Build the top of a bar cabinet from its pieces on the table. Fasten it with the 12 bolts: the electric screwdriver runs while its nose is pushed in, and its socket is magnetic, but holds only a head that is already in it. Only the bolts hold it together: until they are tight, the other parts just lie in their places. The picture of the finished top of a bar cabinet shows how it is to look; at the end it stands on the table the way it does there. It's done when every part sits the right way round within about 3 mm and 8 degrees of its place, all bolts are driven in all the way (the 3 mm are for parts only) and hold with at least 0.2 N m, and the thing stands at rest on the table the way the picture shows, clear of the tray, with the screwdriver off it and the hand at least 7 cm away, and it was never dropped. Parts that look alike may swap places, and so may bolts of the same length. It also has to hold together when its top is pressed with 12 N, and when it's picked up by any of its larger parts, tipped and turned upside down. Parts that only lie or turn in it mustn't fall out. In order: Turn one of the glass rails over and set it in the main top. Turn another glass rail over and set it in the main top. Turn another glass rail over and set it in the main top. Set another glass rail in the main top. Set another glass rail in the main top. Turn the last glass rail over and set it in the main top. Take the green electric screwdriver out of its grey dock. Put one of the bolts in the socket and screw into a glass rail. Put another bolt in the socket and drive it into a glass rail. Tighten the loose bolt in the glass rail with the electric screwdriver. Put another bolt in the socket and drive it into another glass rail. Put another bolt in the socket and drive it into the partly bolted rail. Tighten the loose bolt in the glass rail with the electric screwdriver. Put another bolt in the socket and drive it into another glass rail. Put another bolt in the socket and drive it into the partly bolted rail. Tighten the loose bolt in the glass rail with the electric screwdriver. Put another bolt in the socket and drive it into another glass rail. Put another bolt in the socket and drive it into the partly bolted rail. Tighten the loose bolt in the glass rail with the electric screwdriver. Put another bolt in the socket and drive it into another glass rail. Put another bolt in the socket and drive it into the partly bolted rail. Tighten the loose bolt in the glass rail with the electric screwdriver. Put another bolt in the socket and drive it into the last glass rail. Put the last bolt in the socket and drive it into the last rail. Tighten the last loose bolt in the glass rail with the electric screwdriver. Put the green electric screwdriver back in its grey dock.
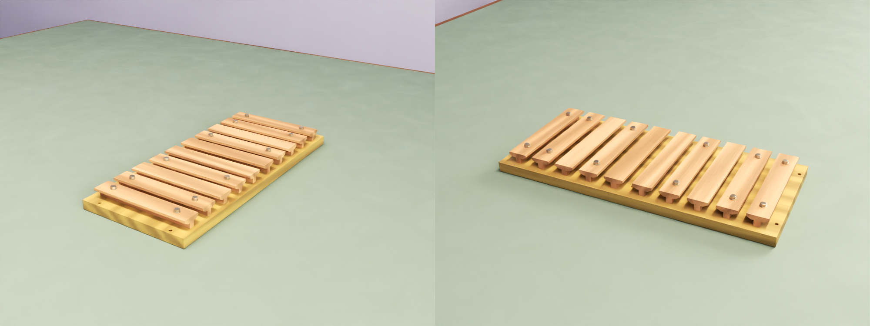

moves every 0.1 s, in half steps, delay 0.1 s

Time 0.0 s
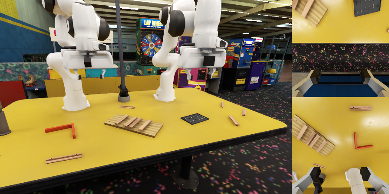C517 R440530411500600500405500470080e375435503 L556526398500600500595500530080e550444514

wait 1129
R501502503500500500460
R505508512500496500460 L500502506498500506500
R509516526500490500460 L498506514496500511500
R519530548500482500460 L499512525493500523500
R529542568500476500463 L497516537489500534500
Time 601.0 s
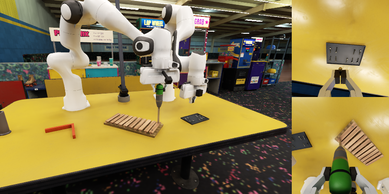C517 R519549429500600501405500469036e416452469 L571571457497600505578500562002e548437532

L484440497510456507500e406498525
L481428492510448509500
R499508502 L478420489510440514500
R499510502 L476422488509440518500
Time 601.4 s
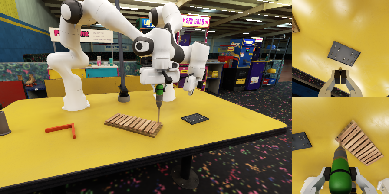C517 R519549429500600501405501469036e416452468 L567557456488599507550500587002e529437539

L474430488510442522500
L473442485508444528500
L475456486507448531500e501500504
L474470488504454535500
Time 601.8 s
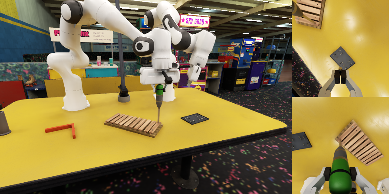C517 R519549429500600501405500469036e416452468 L561545453468595504511500599002e524438542

L474480488501460538500
L476488488498464539500
L473500487495466542500
L469514486493470548500
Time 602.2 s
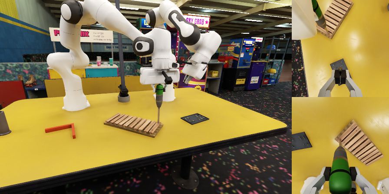C517 R519549429500600501405500469036e416452468 L556542451447584493487500599002e527437542

L466532487489474555500
L470550489485482560500
L471566491483490562500
L471576491482496564500
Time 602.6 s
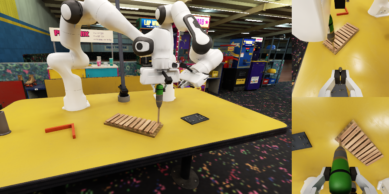C517 R519549429500600501405500469036e416452469 L548551448418551475471500596002e553437533

L468578490484498560500e711578435
L462570488486498552500
L460552488490498539500
L462530488496498520500
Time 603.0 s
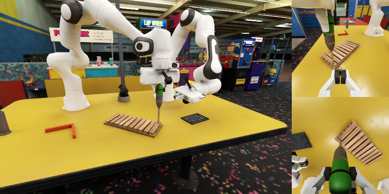C517 R519549429500600501405500469036e416452469 L540565445405514471470500596002e589454521

L471512491
L484502497500500500500
hold
hold
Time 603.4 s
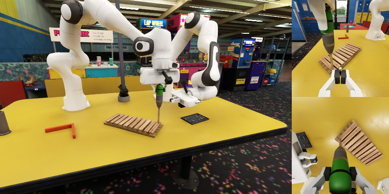C517 R519549429500600501405500469036e416452468 L536566444405511470470500595002e591457519

L500502500
hold
hold
hold
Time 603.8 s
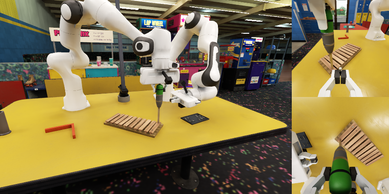C517 R519549429500600501405500469036e416452468 L536566444405511470470500595002e591457519

hold
hold
hold
hold
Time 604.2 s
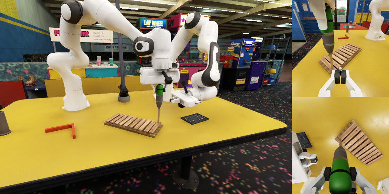C517 R519549429500600501405500469036e416452468 L536566444405511470470500595002e591457519

hold
hold
hold
hold
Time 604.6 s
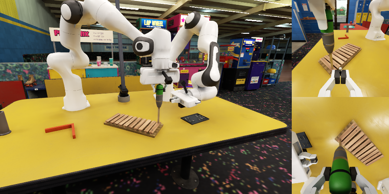C517 R519549429500600501405500469036e416452468 L536566444405511470470500595002e591457519

hold
hold
hold
hold
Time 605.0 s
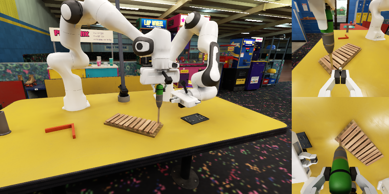C517 R519549429500600501405500469036e416452468 L536566444405511470470500595002e591457519

hold
hold
hold
hold
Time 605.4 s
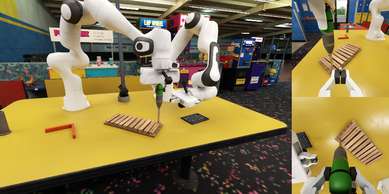C517 R519549429500600501405500469036e416452468 L536566444405511470470500595002e591457519

hold
hold
R500506500
R498500499
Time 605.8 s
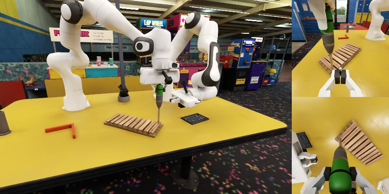C517 R519549429500600501405500469036e416452468 L536566444405511470470500595002e591457519

R497498495503500499500
R498498487509500499500
R497500476515500498500
R495500467518500495500
